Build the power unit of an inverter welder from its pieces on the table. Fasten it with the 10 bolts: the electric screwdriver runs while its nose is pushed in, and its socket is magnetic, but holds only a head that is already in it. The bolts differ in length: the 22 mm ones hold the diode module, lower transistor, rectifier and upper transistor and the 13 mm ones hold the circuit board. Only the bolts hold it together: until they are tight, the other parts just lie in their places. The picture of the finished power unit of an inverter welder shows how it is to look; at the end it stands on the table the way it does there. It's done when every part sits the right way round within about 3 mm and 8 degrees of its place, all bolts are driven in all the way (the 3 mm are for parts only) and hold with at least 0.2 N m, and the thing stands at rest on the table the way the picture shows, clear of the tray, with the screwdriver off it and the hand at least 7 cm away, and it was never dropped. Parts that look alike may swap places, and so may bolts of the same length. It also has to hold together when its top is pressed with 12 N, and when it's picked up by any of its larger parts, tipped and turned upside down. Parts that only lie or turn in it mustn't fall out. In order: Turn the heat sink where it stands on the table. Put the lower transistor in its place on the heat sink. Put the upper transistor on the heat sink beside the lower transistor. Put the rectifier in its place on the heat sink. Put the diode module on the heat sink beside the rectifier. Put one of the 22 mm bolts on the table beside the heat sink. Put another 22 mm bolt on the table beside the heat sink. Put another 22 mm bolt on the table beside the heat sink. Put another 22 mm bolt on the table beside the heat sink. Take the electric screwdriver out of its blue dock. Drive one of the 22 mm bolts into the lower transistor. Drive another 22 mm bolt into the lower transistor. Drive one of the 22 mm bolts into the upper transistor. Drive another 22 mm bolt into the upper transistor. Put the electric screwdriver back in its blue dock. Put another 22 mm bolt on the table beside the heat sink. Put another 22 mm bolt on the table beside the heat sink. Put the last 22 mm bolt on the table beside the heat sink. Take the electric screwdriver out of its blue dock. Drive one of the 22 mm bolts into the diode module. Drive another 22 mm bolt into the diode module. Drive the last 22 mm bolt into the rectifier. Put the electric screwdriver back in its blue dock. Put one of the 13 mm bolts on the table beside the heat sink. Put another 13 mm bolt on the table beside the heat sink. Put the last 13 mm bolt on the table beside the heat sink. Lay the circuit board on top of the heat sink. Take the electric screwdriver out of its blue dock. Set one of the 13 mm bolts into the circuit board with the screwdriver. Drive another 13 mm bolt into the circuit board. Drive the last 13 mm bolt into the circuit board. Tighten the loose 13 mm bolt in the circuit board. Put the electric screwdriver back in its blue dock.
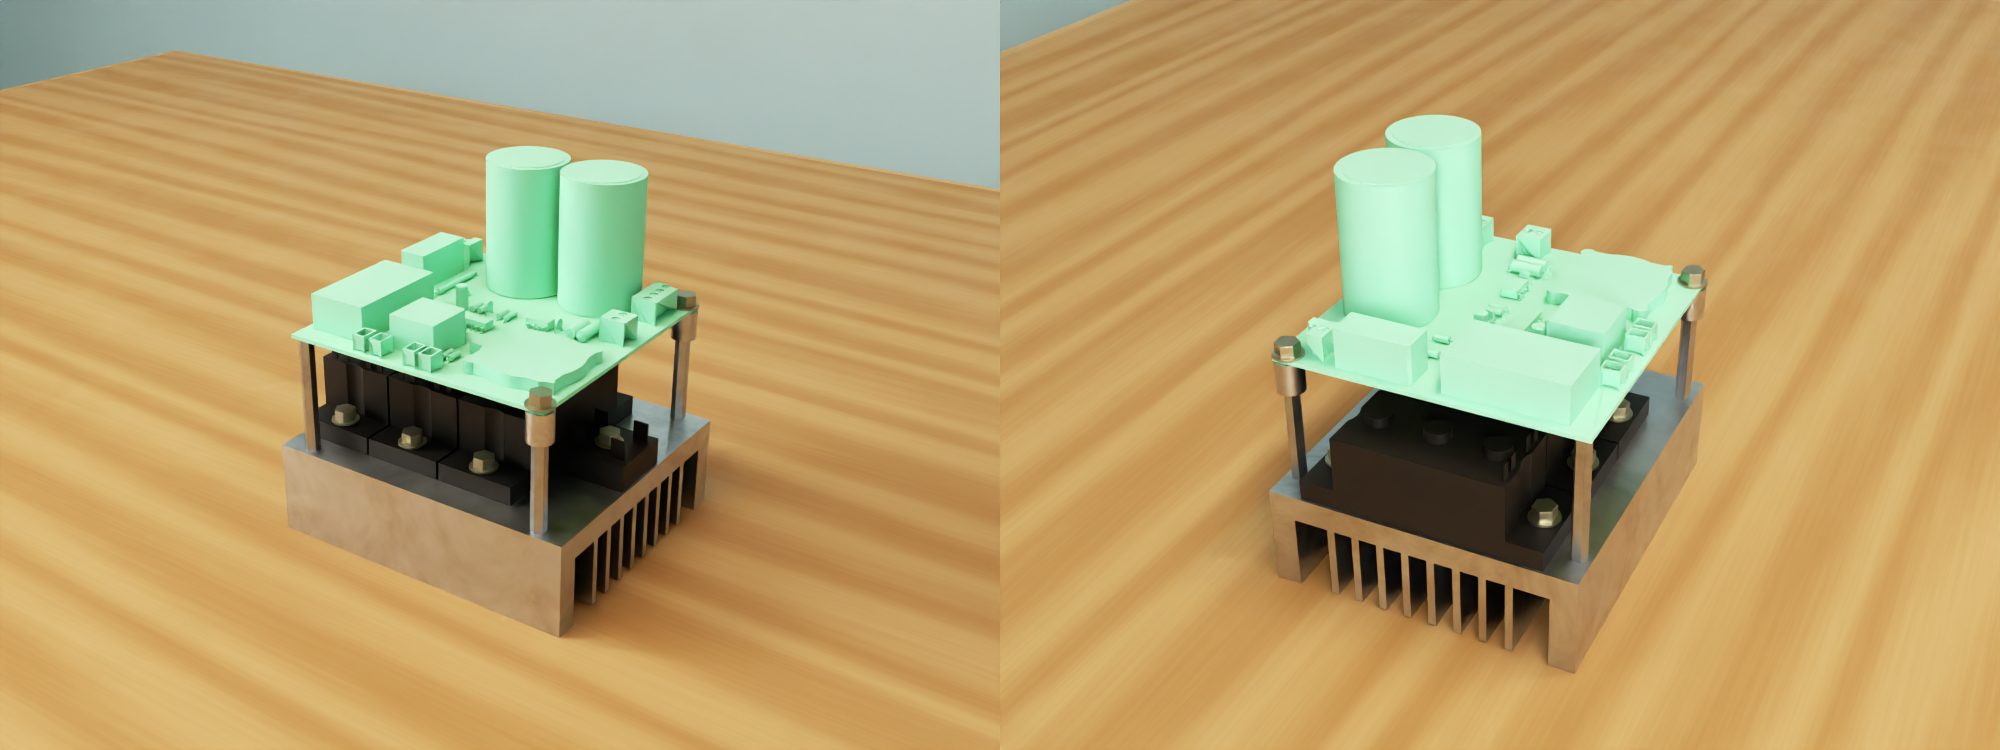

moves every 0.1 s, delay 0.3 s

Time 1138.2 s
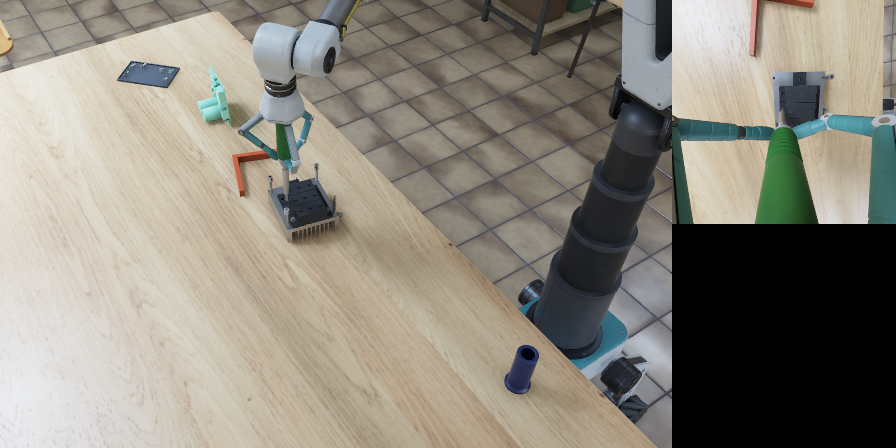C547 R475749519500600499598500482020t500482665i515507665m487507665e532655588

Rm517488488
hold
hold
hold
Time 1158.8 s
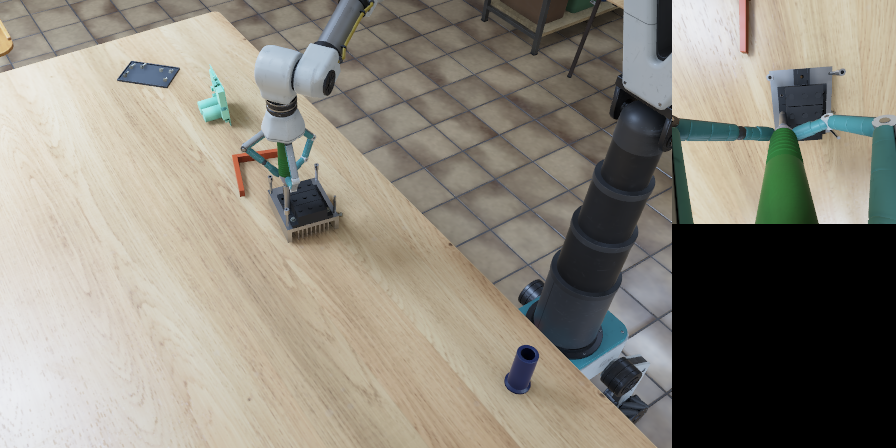C547 R475760519500600499597500477021t500482665i515508665m487507665e533661586

R502503500
R503503500500501500500i479487485
hold
R503503500500501500500
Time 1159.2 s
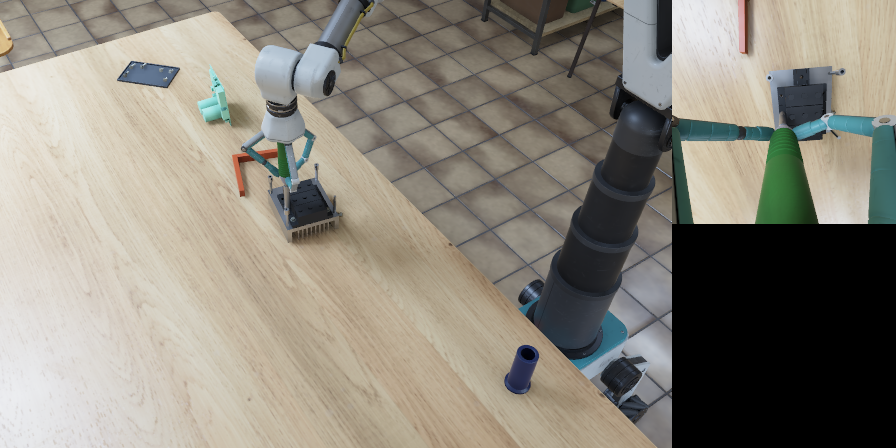C547 R475760519500600499597500476021t500482665i515508665m487507665e533661586

R503503500i478486484
hold
R503503500500501499500
R504503500
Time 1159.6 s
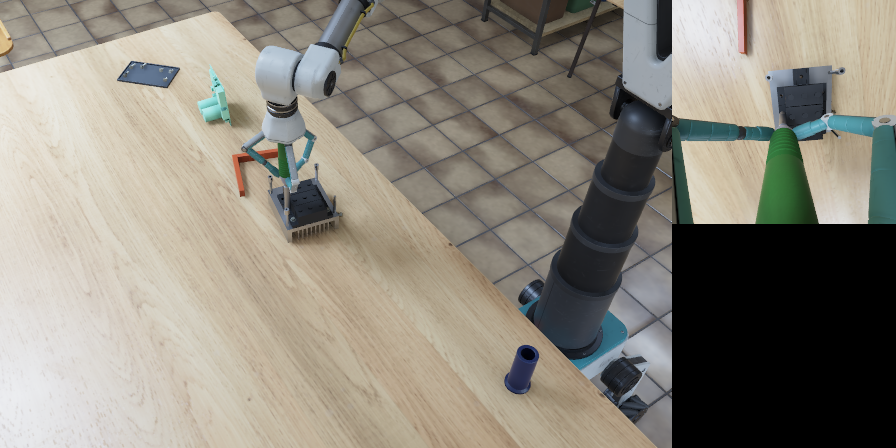C547 R476760519500600499597500475021t500482665i515508665m487507665e533661586

hold
R504503500500501500500
Rt500518489
hold
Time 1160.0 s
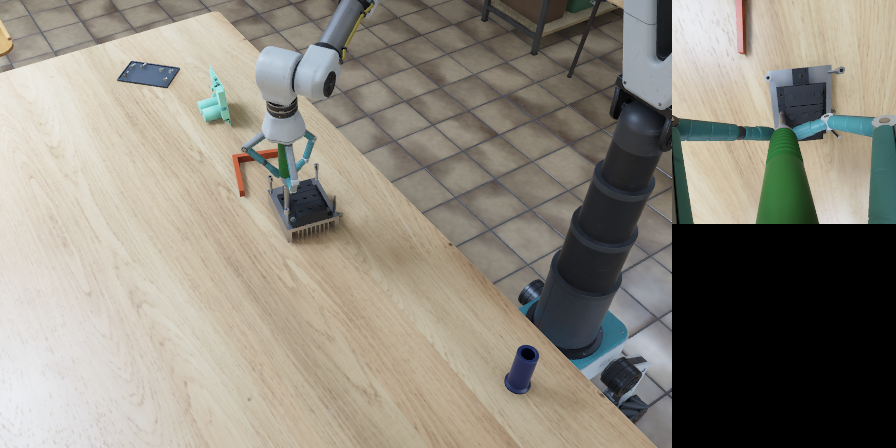C547 R476761519500600499597500474020t500482665i515508665m487507665e533661586

R504503500500501499500
hold
R504503500500501499500
hold
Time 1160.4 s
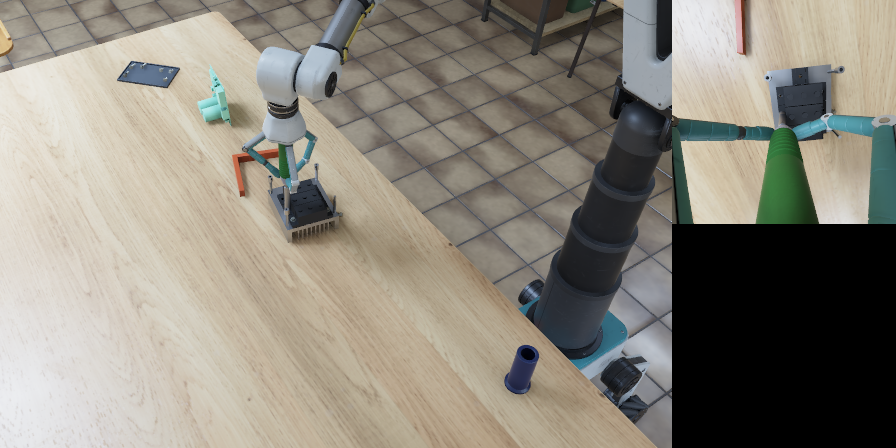C547 R476761519499600499596500473020t500482665i515508665m487507665e533661586

R504503500500501499500
Rm514493492
R503503500500501499500
hold
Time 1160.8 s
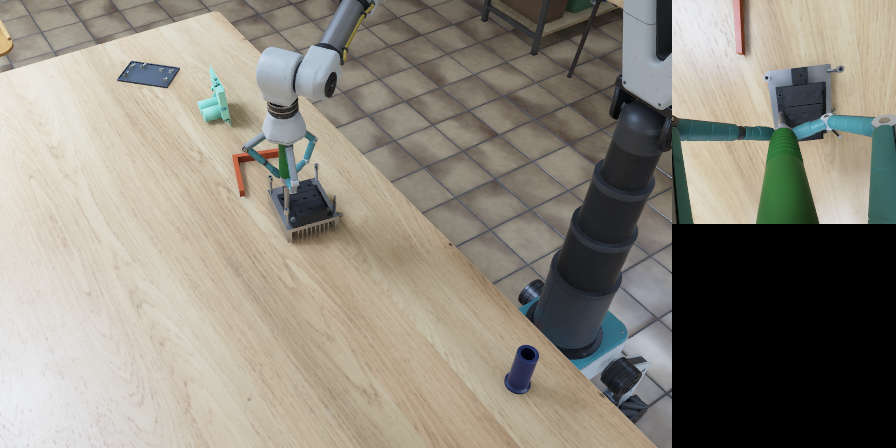C547 R476761519500600499596500473020t500482665i515508665m487507665e533661586

R504503500500501500500
Ri476492486m511488492
R502498500500500500500i475494486m510486492
R501497499i474489483m512489492
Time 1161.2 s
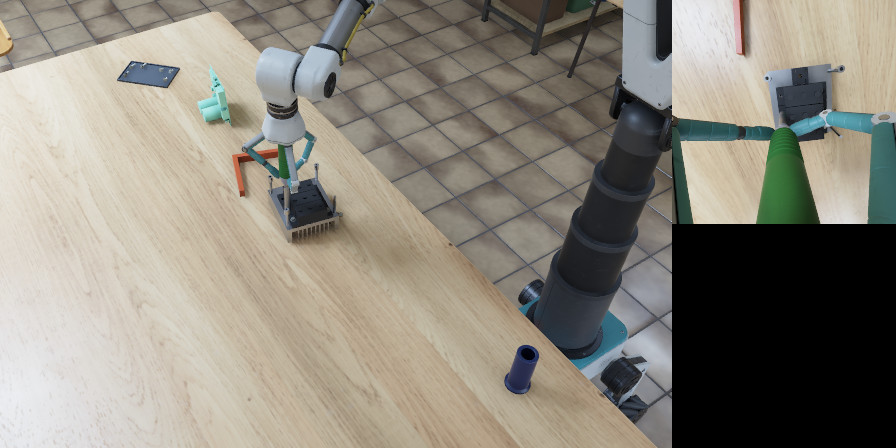C547 R476761519500600499596500472022t500482665i519503665m490511665e533661586

hold
hold
Ri476489484m513488491
Ri476490484
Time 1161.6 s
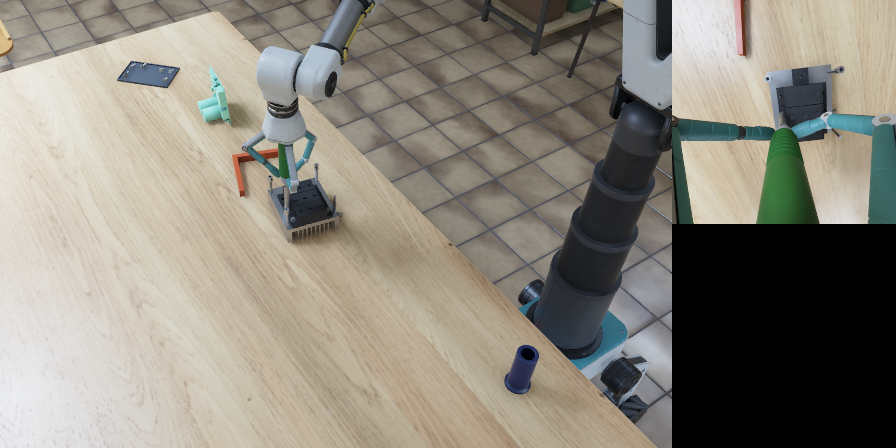C547 R475761519499600499596501472021t500482665i516506665m488509665e533661586

hold
Ri475489483
hold
hold
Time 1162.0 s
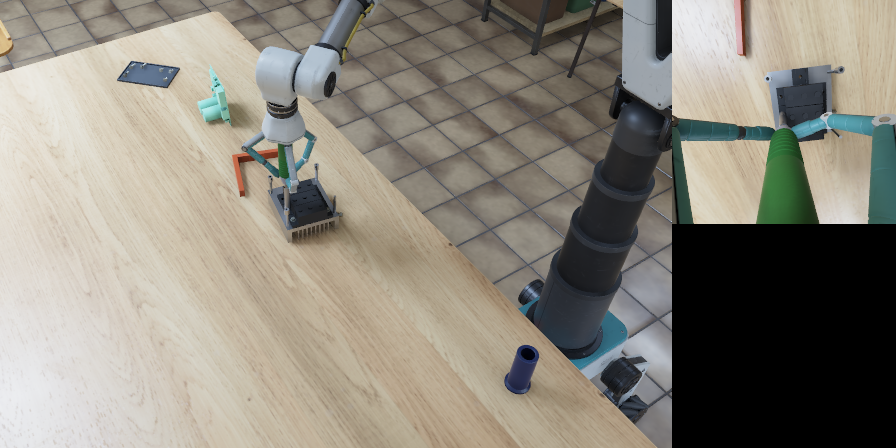C547 R475761519499600499596500472021t500482665i516507665m487509665e533661586

hold
Ri476490484m513488491
hold
Ri475490483m514487490
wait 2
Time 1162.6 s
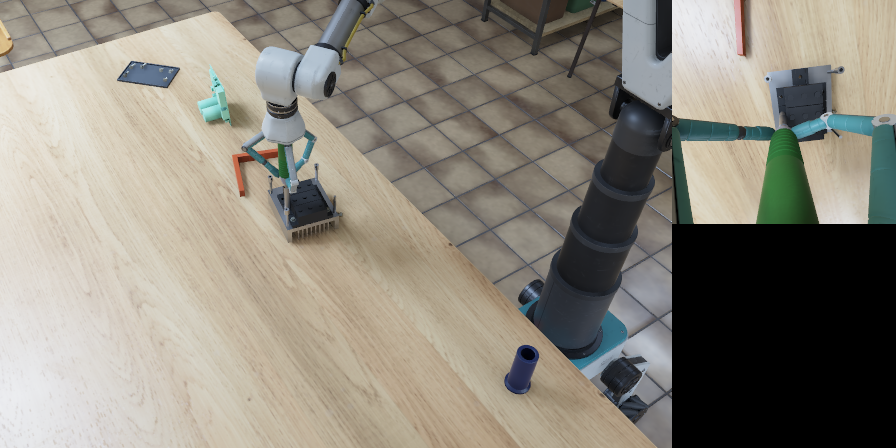C547 R475761519499600499596500472021t500482665i516507665m487509665e533661586

hold
hold
hold
hold
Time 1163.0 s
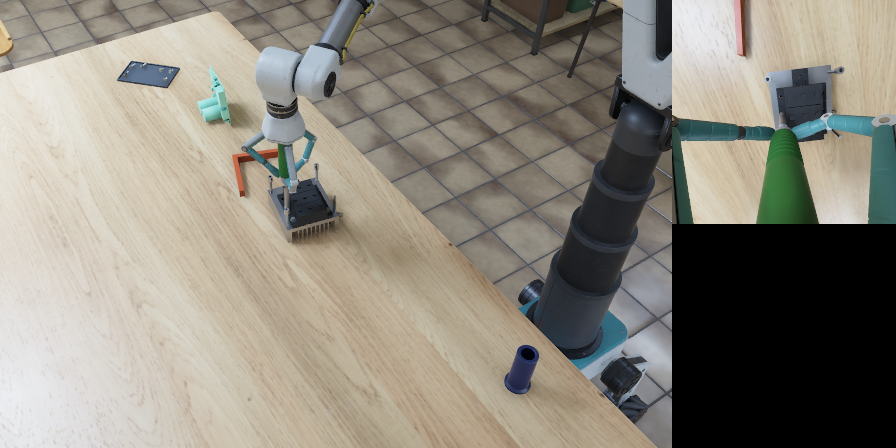C547 R475761519499600499596500472021t500482665i515507665m487508665e533661586

hold
hold
Rm514487490
Ri476490484
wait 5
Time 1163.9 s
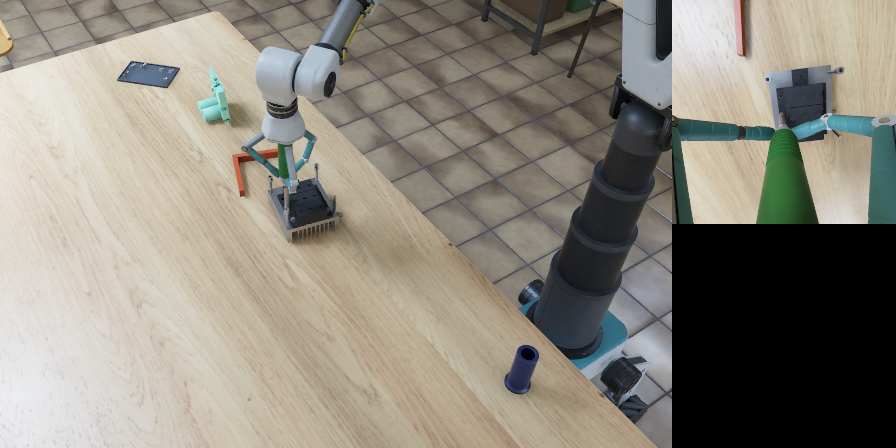C547 R475761519499600499596500472021t500482665i515507665m486508665e533661586

Ri476490484
hold
Rm515486489
hold
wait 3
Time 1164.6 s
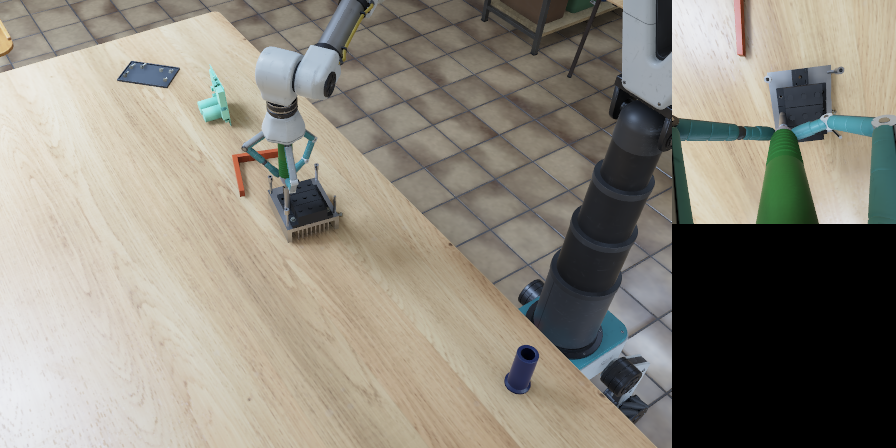C547 R475761519499600499596500472021t500482665i515508665m486508665e533661586

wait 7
Ri476491484
hold
hold
hold
hold
hold
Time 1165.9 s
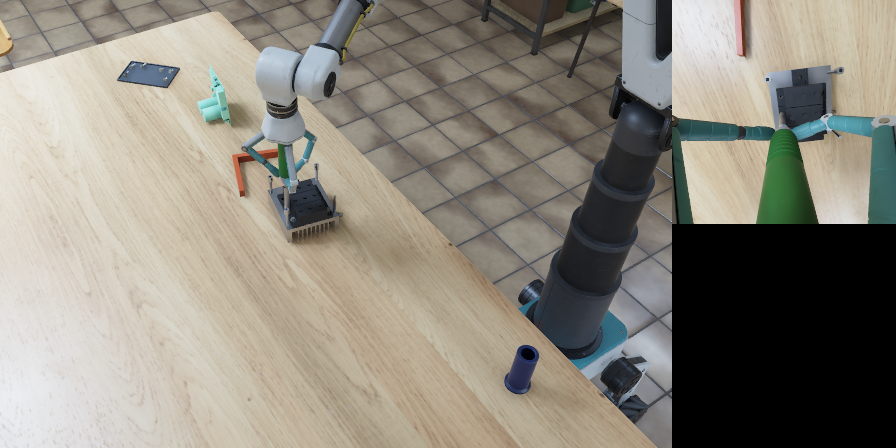C547 R475761519499600499596500472021t500482665i515508665m486508665e533661586

hold
hold
hold
hold
hold
hold
hold
hold
Rm516486488
Ri477490485
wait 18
R502499498
R502497498
R502494498
R502489498
R502482498t500518489
R502472498
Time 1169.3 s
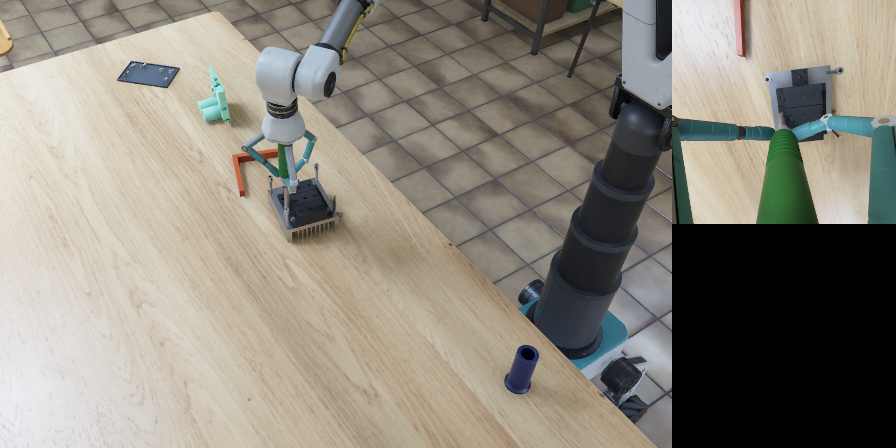C547 R476761519500600499596500472021t500482665i514508665m486508665e533661586

R506466500499499501500
R513467503499498503500m519488487
R522469506498496505500
R534473511497495508500i480488485
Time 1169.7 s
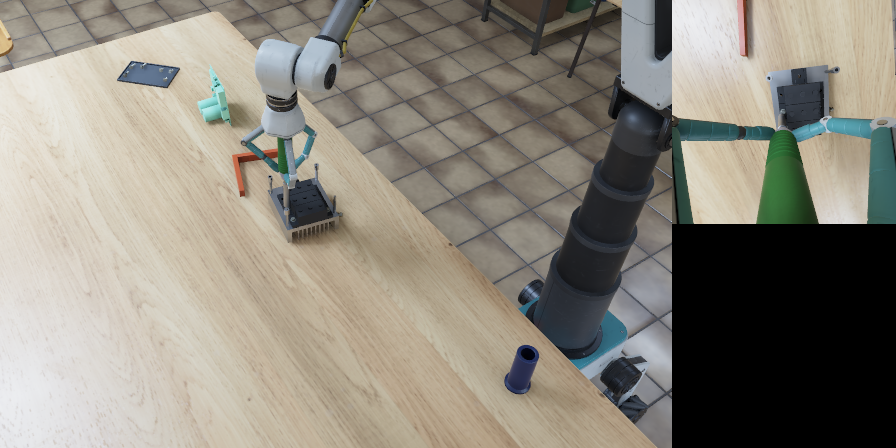C547 R476755519499600499596500472021t500482665i512509665m483507665e533659587

R546479515496493510500
R557487518496490513500m520489487
R563494518496489515500
R566501518496489515500i481487485
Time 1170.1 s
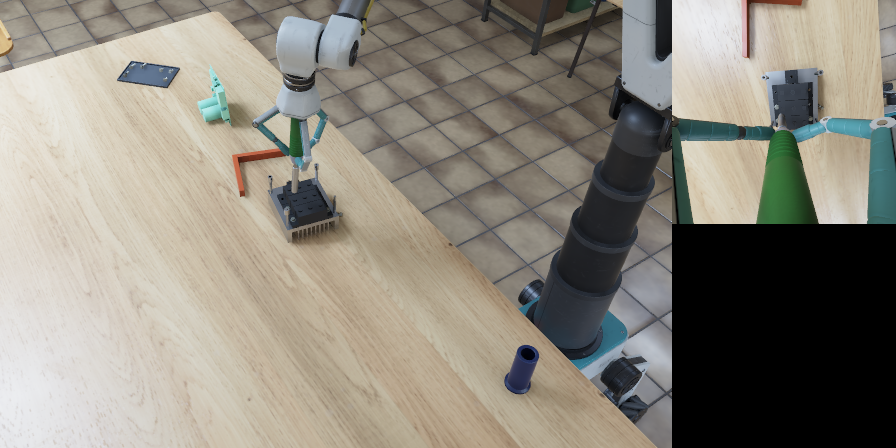C547 R482746521493600496597506477021t500482665i512509665m483507665e536655596

R563507517496489515500
R557515515496489516500i481487486m520489487
R549523514496489519500
R542531513496489522500
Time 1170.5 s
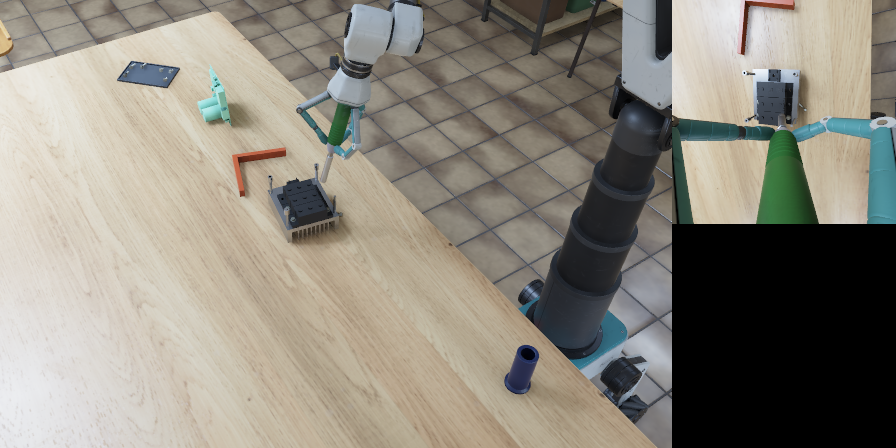C547 R501744527476597490597523488021t500482665i512509665m483507665e546652614

R537536512496489524500
R533537510496488526500m520490487
R531537509496488528500
R531539510496488531500e507537493
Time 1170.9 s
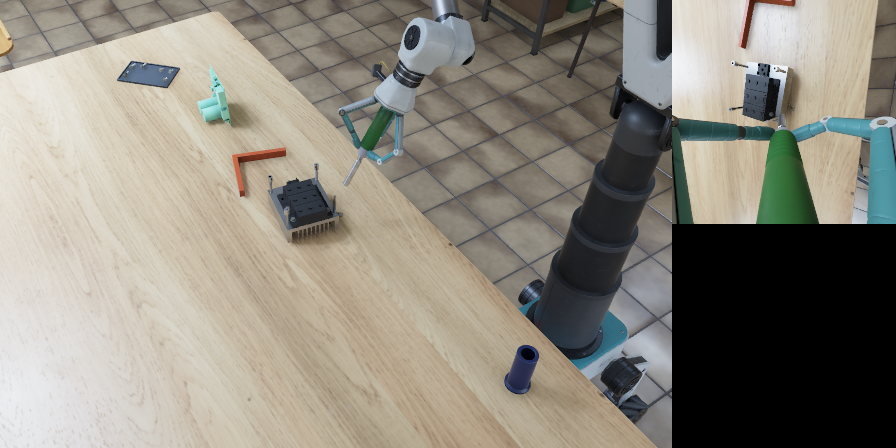C547 R515752531456588483590544498021t500482665i512509665m484507665e555651624

R532540510496489533500
R530540508497490533500i481486486
R526537505497492530500
R519532503498494524500
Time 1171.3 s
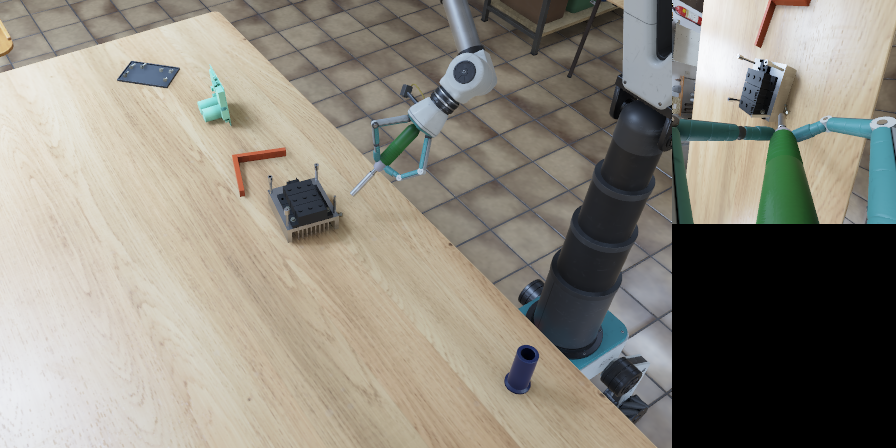C547 R522764534433569474570571506021t500482665i512509665m484507665e559661624

R513525502498496518500
R508517501499498512500i482486486m520490487
R504511501
R502505500500499503500
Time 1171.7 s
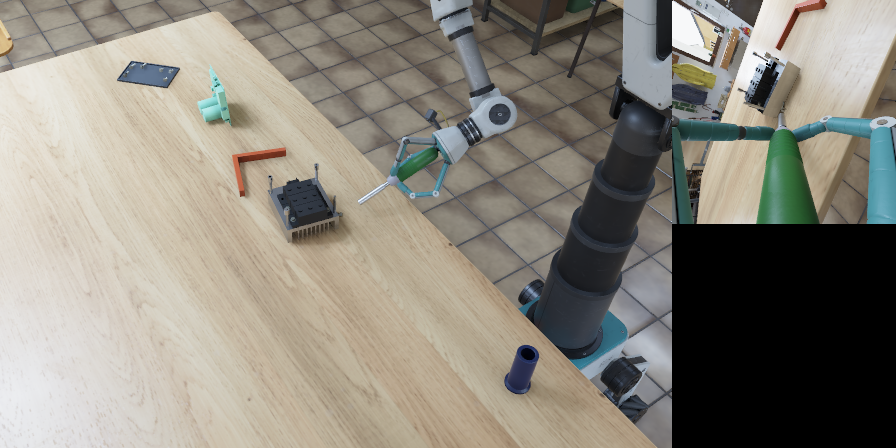C547 R529775536417543465543590509021t500482665i512509665m484507665e562680617

hold
hold
hold
Rm520491487
